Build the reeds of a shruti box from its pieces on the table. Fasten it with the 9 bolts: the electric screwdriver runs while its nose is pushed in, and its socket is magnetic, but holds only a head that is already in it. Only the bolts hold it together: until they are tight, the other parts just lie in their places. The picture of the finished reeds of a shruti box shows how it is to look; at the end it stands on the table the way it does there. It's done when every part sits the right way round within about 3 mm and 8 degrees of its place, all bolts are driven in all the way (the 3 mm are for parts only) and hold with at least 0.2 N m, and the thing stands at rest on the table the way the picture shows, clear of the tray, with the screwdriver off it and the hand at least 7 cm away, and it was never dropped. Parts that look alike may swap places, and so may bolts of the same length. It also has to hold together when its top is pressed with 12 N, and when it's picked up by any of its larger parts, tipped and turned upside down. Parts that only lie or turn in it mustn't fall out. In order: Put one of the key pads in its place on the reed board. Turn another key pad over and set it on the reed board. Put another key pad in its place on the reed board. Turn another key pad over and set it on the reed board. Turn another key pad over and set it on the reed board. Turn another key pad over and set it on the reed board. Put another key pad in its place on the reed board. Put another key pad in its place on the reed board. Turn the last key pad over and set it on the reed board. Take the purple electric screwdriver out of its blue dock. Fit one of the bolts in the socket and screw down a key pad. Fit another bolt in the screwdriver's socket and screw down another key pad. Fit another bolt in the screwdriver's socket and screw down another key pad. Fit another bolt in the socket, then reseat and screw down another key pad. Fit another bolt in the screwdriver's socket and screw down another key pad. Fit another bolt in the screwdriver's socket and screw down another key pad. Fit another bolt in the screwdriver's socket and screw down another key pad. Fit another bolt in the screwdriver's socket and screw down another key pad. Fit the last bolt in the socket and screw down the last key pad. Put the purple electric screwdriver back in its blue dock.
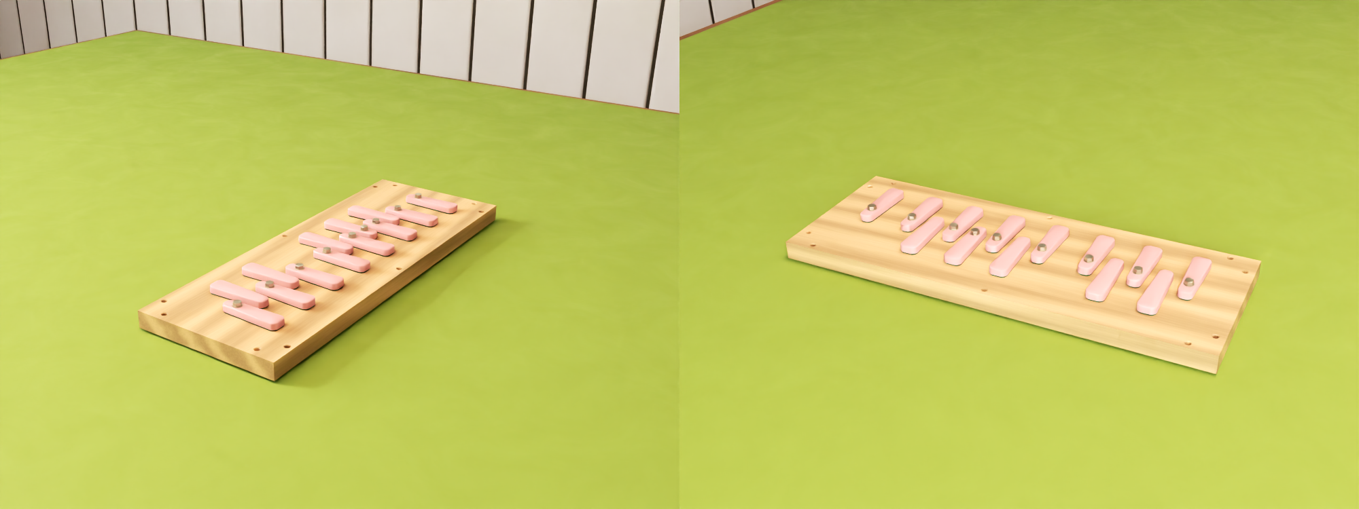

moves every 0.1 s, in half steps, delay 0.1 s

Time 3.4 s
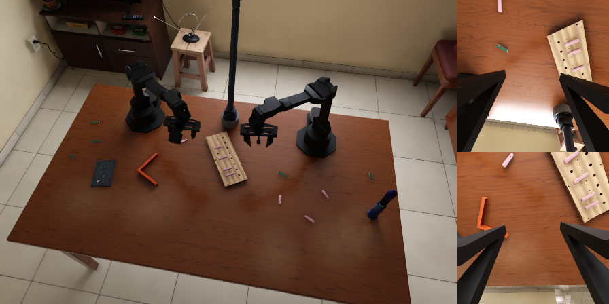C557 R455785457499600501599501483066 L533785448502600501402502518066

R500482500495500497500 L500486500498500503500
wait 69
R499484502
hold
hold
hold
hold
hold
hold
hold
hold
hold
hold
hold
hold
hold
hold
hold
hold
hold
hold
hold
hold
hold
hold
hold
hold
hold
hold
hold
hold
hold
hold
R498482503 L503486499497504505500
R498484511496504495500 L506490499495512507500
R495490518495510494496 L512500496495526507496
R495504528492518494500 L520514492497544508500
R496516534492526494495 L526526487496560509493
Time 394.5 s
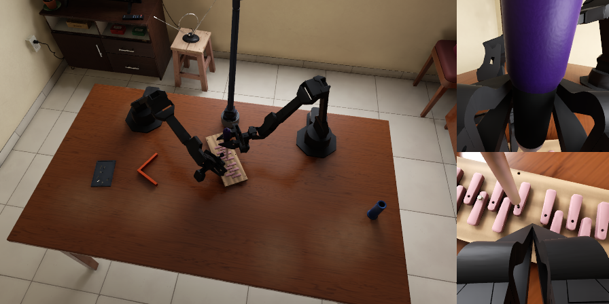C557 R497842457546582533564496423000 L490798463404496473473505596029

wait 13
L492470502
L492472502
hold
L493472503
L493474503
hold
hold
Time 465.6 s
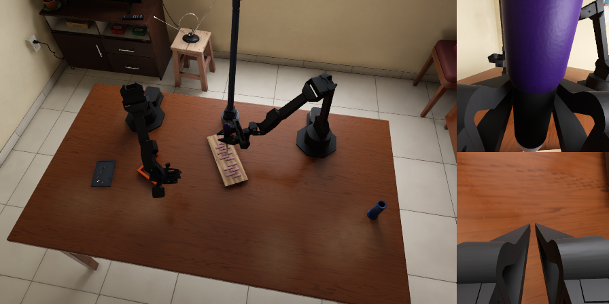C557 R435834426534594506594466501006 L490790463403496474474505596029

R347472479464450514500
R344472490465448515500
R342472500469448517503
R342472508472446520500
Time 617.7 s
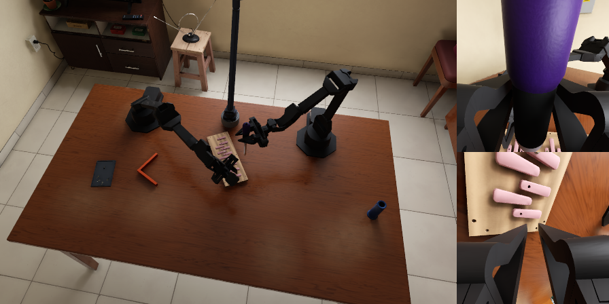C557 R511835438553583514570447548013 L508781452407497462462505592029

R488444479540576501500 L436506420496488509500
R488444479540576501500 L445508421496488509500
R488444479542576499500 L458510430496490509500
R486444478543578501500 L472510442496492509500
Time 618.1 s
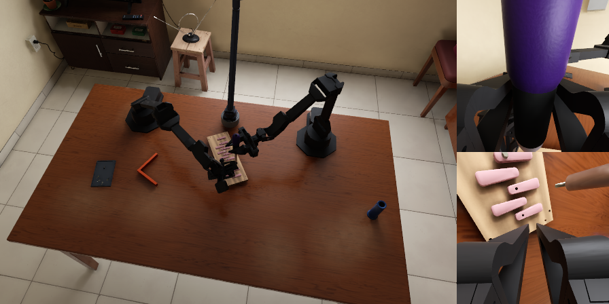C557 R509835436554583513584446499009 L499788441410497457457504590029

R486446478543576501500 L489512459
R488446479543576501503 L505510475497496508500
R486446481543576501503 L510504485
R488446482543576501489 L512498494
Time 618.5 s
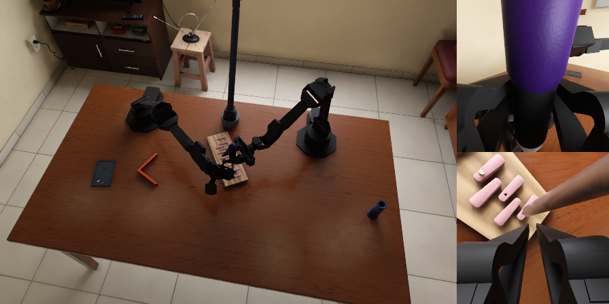C557 R506835434555583512575458449012 L497794435411496454454504589029

R486446481543576501500 L508492496
R486448481543576501500
R489460480539570500500 L503480495
R494478484535560502500
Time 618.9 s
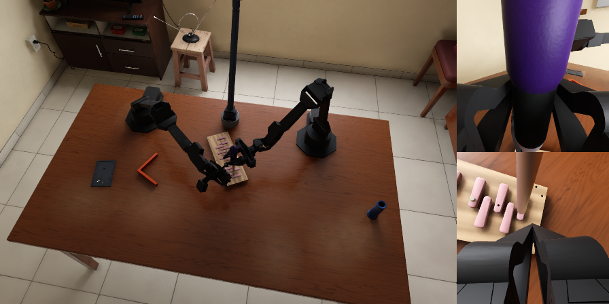C557 R504835433556582512546481413000 L498796435411496454454505589029

R508486488523542499500
R522488496
R529492500
R530490502
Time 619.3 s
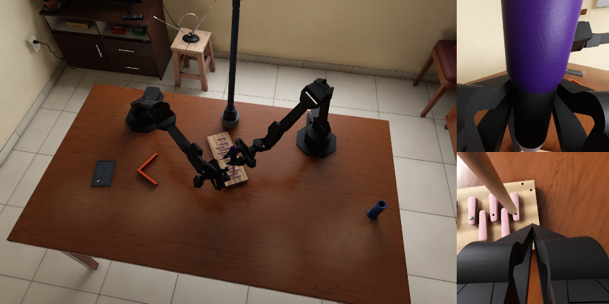C557 R504837432556582511525495403000 L498796435411496454454505589029

R528482505
hold
hold
R512474496
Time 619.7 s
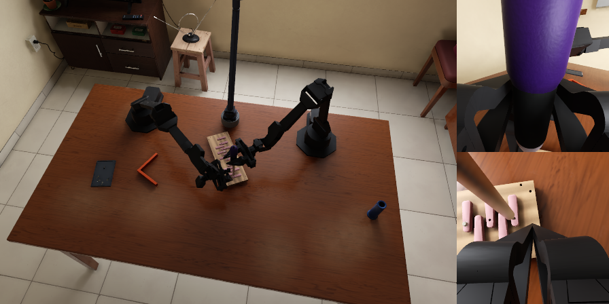C557 R506839433556582511525496403000 L498796435411496454454505589029

hold
hold
hold
hold
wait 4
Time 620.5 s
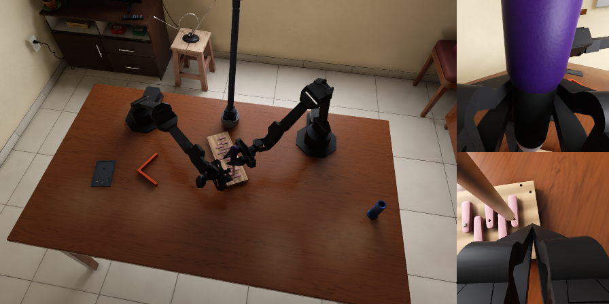C557 R506839433556582511525496403000 L498796435411496454454505589029

hold
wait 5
R511474495
R511476495 L504482498
R508480496 L504486501
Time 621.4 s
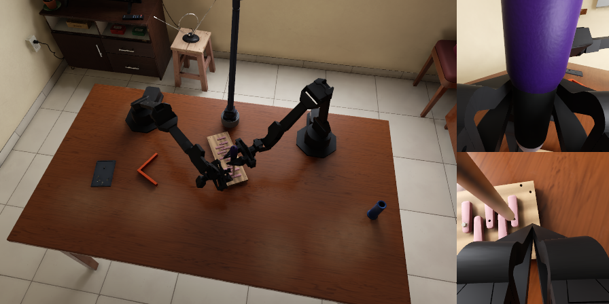C557 R506839433556582511525496403000 L498796435411496454454505589029

R506486495 L506490502
R505492496 L505492503
R502500497 L502488504497500505500
R499502497
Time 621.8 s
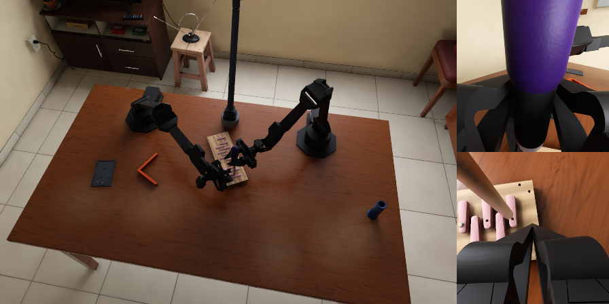C557 R507840432557582510525495403000 L499798436411496454453504588029

R499500497
R501496496498500496500
R501492496
hold
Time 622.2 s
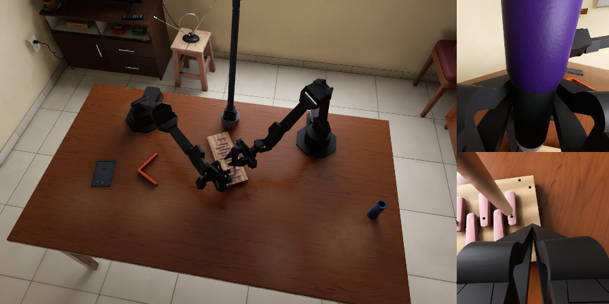C557 R506842433557581510526494404000 L500798436411497454453504588029

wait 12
L496476502
L493474500
L491472499
L489468498
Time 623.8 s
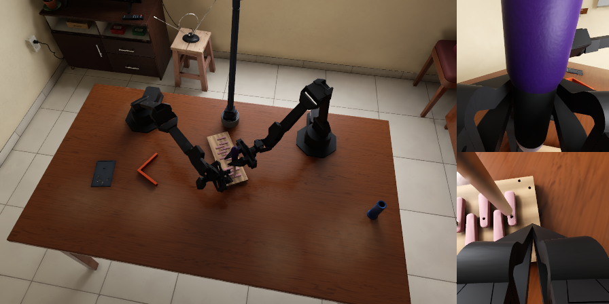C557 R507842433558581511525495403000 L500799436411497454453504588029

L488466496
hold
hold
hold
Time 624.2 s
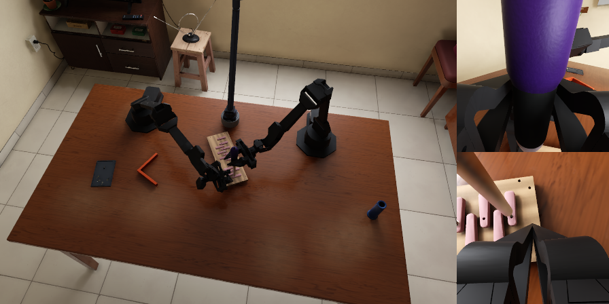C557 R507842433558581511525495403000 L499798435411498454454504588029

hold
hold
hold
hold
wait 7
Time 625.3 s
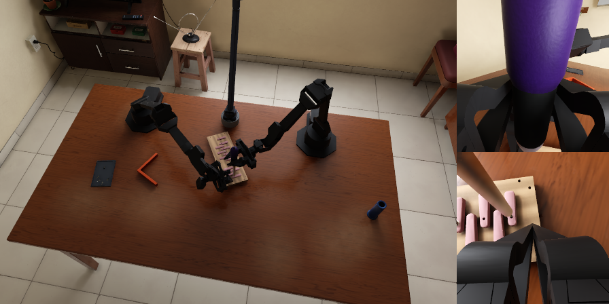C557 R507842433558581511525495403000 L499798435411498454454504588029

L493470500
L494472501
L496476502
L498480503
L499484504
L502486504
L501486506
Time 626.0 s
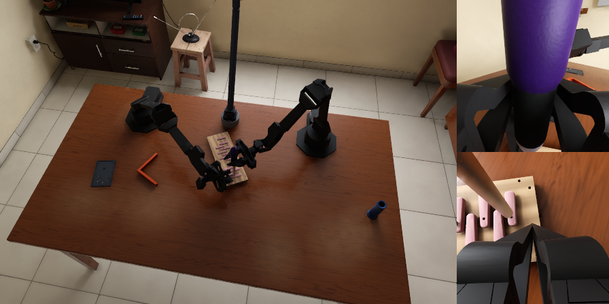C557 R507842433558581511525495403000 L499799435411497454453504588029

L499484504
hold
hold
hold
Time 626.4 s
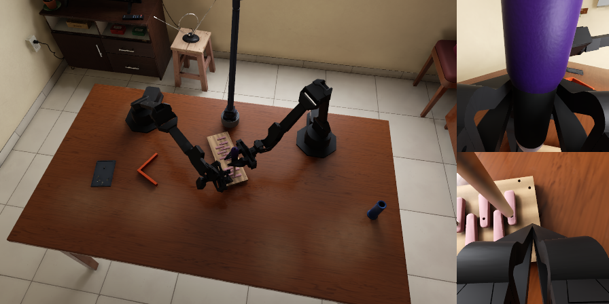C557 R507842433558581511525495403000 L499799436411497454453504588029

hold
hold
hold
hold
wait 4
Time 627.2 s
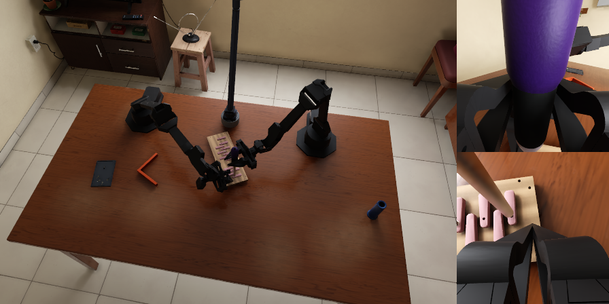C557 R507842433558581511525495403000 L499799436411497454453504588029

hold
hold
L498482503
hold
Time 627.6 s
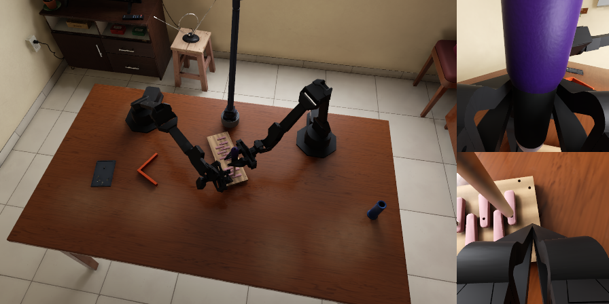C557 R507842433558581511525495403000 L499799436411497454453504588029

L498484506
hold
L497484505
L498486503
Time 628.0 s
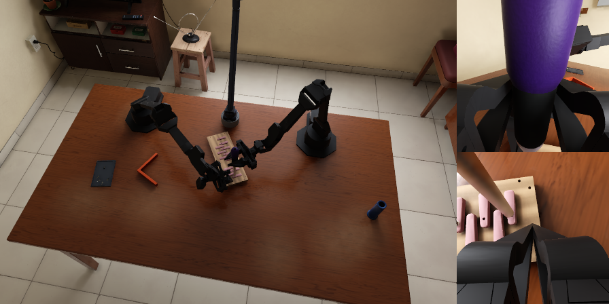C557 R507842433558581511525495403000 L500800436412496454453504588029

L498486503
L498486503
hold
hold
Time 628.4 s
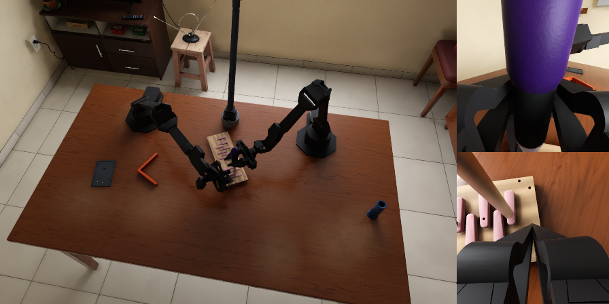C557 R507842433558581511525495403000 L499801436412496454453504588029

hold
hold
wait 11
R498492496 L498490503498500503500
R498494496 L498496503499500502500
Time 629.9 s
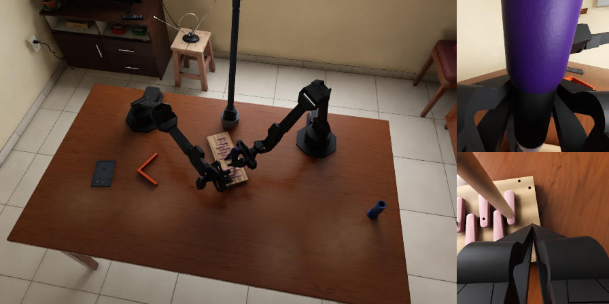C557 R507842433558581511525495403000 L500801436412496454453504588029

R498498496497500501500 L499506504501500498500
R495500497 L501516506502502497500
R495502497 L501522506502502494500
R493502495 L501526506
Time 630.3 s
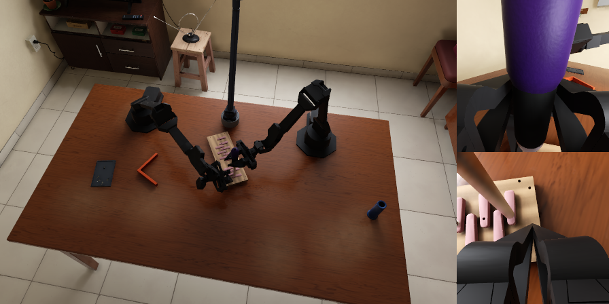C557 R507842433558581511525494403000 L499801436412496454453505588029

R493502495498500503500
L502524504503500495500
L501522506
hold
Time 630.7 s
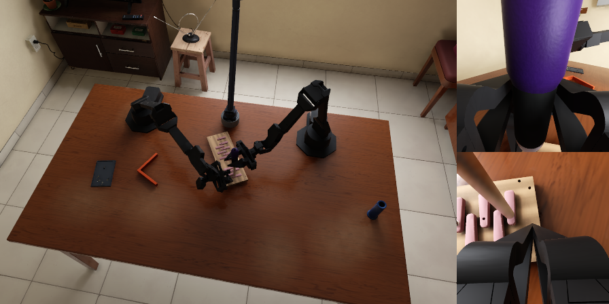C557 R506842433558581510525494403000 L499802436412496453453504588029

hold
hold
hold
hold
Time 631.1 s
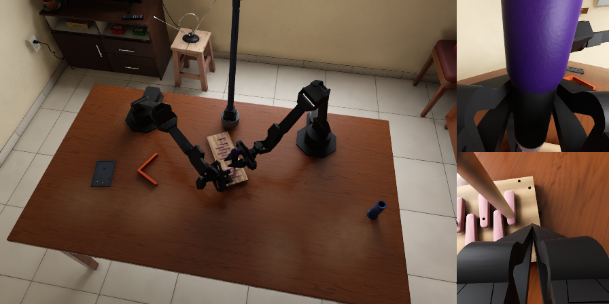C557 R507842433558581510525494403000 L500802436412496453453504588029

L500522507
hold
hold
L498522506
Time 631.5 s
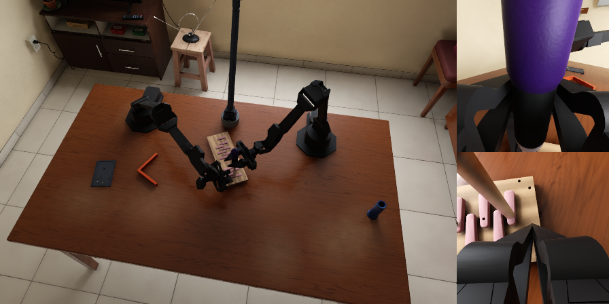C557 R507842433558581510525494403000 L500802436412496453453504588029

hold
hold
hold
L500522507
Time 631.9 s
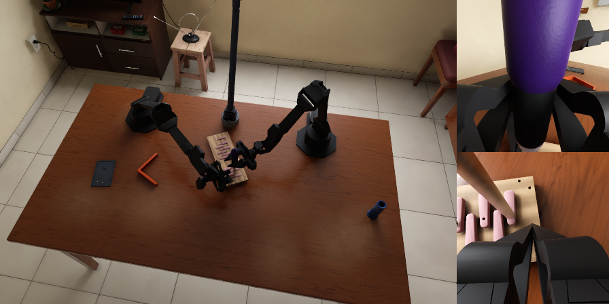C557 R507842433558581510525494403000 L499802436412496453453504588029

hold
hold
hold
hold
